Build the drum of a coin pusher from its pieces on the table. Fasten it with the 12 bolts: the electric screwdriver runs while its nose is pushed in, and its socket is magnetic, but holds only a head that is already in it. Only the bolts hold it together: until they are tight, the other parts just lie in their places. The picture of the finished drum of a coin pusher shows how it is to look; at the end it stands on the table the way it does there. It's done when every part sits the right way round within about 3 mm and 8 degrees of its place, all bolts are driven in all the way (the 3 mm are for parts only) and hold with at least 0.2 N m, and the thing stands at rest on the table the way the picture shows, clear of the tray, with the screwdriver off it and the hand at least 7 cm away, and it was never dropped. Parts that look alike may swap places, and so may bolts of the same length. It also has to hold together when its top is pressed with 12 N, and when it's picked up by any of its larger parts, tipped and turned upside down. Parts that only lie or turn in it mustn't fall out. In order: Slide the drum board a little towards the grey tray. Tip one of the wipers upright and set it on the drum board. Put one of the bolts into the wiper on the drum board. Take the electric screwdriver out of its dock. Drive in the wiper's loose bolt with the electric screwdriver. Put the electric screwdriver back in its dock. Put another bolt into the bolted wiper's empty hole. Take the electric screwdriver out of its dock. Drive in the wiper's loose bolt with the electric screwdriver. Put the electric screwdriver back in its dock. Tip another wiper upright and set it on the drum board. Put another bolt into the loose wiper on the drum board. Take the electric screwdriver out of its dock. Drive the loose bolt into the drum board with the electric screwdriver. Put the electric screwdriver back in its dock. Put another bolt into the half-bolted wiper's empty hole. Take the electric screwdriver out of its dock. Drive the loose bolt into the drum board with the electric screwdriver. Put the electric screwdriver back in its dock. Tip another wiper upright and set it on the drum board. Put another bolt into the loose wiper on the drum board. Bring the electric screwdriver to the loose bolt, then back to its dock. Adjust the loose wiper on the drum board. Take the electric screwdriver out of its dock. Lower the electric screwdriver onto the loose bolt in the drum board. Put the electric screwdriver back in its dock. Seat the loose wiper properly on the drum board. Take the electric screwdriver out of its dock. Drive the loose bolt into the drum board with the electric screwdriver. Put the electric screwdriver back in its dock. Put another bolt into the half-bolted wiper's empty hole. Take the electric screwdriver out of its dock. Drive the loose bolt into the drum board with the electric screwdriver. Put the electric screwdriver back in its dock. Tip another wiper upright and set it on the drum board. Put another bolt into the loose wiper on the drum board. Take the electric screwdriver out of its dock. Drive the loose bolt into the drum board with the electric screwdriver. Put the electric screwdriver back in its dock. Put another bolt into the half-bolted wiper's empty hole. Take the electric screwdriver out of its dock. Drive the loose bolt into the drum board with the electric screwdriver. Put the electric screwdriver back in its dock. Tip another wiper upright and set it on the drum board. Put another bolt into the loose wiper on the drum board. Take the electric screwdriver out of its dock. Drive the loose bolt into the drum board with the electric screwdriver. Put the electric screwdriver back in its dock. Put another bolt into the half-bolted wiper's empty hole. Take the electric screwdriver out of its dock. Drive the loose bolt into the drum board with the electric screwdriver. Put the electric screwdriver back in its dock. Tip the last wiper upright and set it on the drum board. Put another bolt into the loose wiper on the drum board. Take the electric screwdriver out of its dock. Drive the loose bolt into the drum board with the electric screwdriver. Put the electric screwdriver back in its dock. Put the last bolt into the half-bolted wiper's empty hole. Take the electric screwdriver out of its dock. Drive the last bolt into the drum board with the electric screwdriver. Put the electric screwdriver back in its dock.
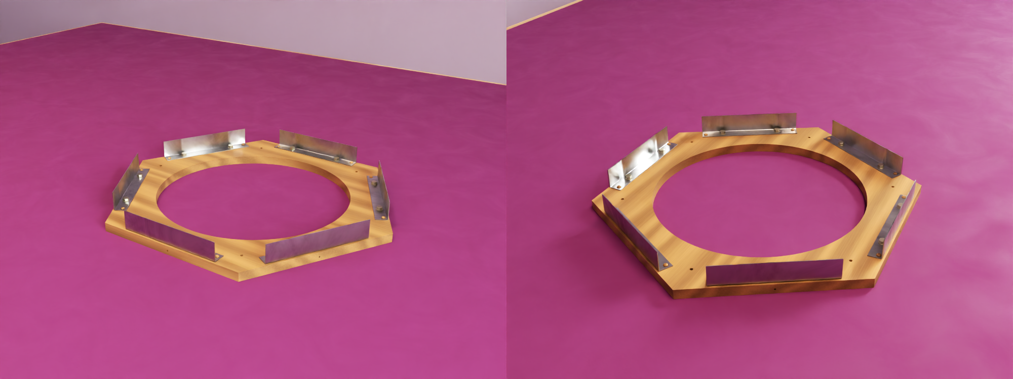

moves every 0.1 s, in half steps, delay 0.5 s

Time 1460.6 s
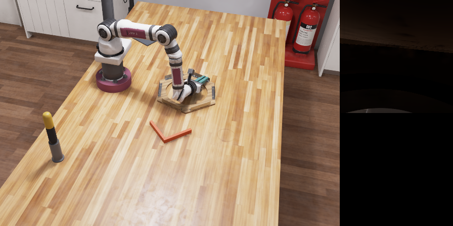C542 R549773621554523581416501555006

hold
hold
hold
hold
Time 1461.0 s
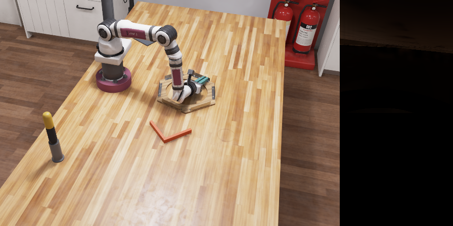C542 R548773621554523581416501555006

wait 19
R501502503
hold
hold
hold
hold
hold
hold
hold
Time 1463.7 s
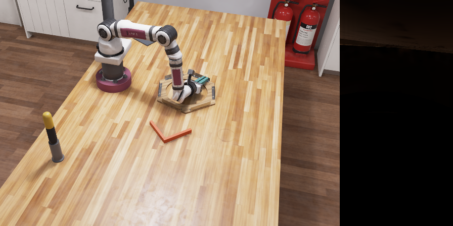C542 R549774621554523581416501555006

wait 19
R500500500
hold
hold
hold
hold
hold
hold
hold
R500500500500500500515
R500500500500500500505
hold
hold
hold
hold
R499496497
R494488493
